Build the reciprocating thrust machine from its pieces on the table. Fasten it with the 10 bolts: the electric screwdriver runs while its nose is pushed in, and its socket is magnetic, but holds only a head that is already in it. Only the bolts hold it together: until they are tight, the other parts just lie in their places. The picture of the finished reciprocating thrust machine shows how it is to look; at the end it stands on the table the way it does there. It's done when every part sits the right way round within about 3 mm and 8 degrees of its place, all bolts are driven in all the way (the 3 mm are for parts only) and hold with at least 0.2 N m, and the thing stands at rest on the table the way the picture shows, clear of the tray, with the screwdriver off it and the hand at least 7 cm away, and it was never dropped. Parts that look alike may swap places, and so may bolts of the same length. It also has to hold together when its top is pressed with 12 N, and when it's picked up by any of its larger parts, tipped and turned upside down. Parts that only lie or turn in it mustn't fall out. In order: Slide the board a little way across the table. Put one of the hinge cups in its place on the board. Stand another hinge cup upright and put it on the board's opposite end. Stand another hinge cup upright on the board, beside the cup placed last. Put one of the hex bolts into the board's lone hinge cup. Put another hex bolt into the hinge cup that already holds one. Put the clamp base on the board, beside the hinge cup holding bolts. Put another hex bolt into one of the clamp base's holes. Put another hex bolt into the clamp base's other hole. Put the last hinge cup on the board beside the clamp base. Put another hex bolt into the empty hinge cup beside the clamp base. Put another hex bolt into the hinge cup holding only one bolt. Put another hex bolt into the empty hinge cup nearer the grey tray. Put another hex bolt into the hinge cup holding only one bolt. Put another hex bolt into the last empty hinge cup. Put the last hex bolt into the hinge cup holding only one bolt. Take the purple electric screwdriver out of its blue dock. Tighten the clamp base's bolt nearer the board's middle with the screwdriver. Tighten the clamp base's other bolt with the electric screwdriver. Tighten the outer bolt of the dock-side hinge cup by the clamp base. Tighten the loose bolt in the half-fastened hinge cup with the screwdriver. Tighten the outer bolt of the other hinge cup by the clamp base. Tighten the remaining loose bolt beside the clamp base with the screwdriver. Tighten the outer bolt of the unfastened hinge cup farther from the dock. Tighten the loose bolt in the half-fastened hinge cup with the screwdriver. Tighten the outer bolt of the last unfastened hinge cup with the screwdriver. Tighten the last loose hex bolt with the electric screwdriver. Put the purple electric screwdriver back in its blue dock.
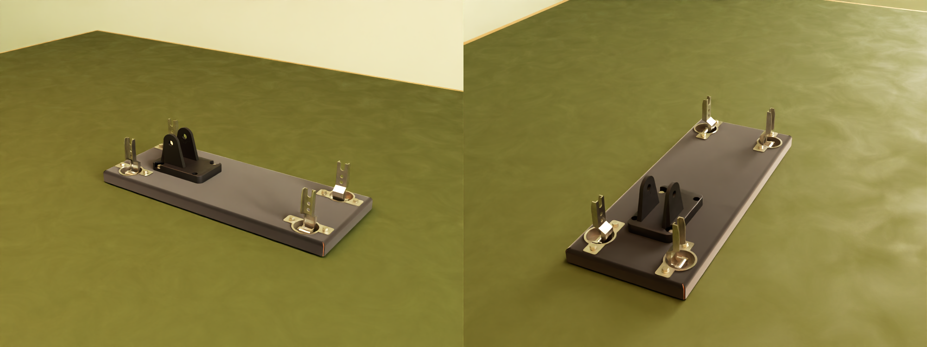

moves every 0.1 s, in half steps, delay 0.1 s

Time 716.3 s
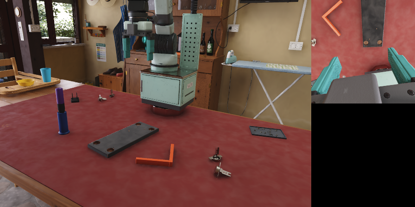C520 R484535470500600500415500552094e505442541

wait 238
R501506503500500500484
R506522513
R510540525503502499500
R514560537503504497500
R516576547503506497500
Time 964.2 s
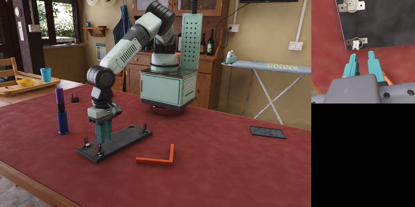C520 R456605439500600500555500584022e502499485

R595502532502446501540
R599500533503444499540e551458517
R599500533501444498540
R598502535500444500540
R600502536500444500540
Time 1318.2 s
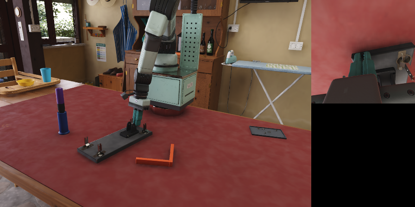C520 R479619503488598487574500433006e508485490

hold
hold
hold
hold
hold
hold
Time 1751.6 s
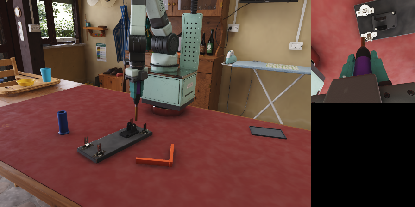C520 R480582499497600506434503425030e486450532

R503504493509500505500
R503504493509500505500
R503504493507500503500
R505504493507500503500
R503506493507500503500
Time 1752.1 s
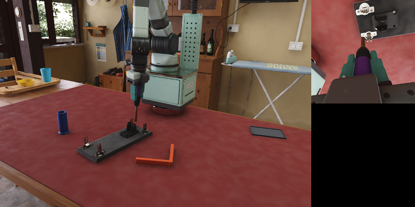C520 R481584497493599514434506425030e489453525

R503506493507500505500
R502506494505500504500
R502506494504500501500
R501508496504500501500
R503508499
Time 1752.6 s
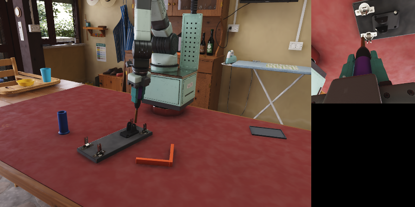C520 R481585495491598519434508425030e490455522

R500508500
R500506500
R500506500
R499504502
R499504502
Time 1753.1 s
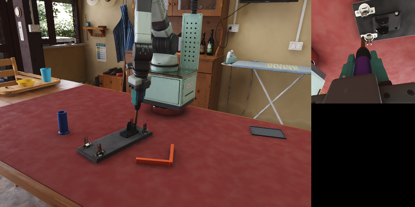C520 R481588496490598519434508425030e490457519

R500502500
R501502498
R501504498
R501504498
R501504498
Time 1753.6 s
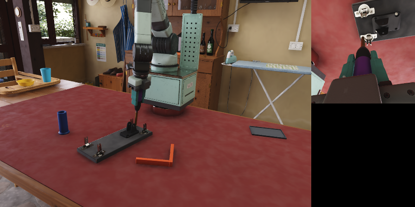C520 R482588495490598519434508425030e490457519

hold
R499502502
R499502504
R497502507
R495502509500500500500
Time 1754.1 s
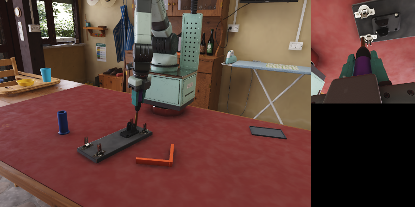C520 R482588495491598519434508425030e489457519

R494502510500500500500
R493502512498500499500
R494502510494500498500
R494500510493500495500
R495500509493500495500
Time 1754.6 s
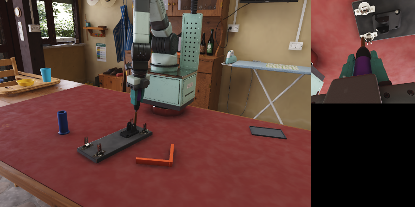C520 R480588497492598515434507425030e488456521

R496500509494500498500
R496500509493500497500
R496500511493500497500
R495500509493500495500
R495500509493500495500
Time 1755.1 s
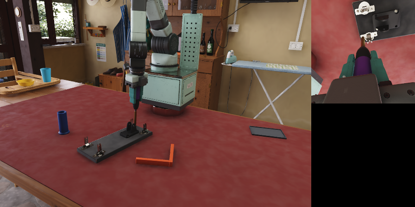C520 R479588500496600508434503425030e486454525

R495500509493500497500
R496500509493500497500
R495500507493500497500
R496500505494500498500
hold
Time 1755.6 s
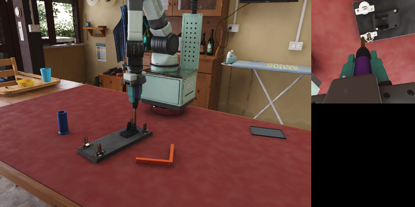C520 R478588502500600501434501425030e482453530

hold
R500500500500500500500
hold
hold
hold
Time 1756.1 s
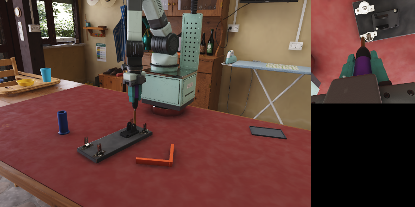C520 R478588502500600501434500425030e482453530

hold
hold
hold
hold
hold
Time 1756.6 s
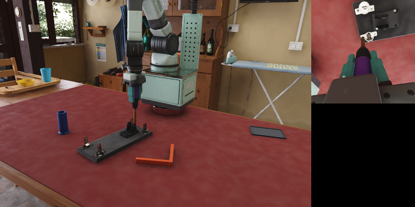C520 R478588502500600501434500425030e482453530

hold
hold
hold
hold
hold
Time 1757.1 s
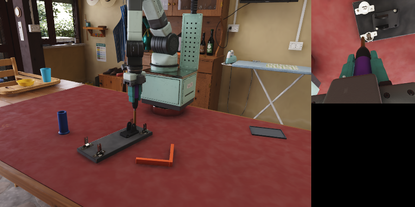C520 R478588502500600501434500425030e482453530

hold
hold
hold
hold
hold
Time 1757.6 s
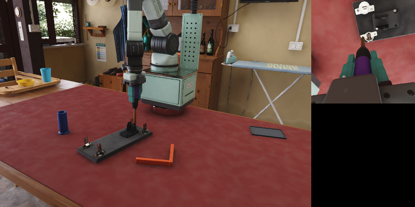C520 R478588502500600501434500425030e482453530

hold
hold
hold
hold
hold
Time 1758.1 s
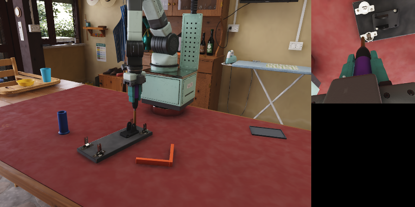C520 R478588502500600501434500425030e482453530

hold
hold
hold
hold
hold
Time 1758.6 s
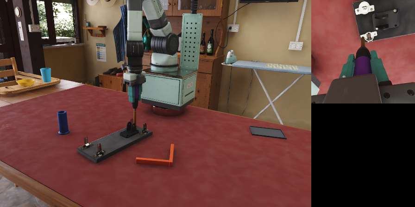C520 R478588502500600501434500425030e482453530

hold
hold
hold
hold
R499496502
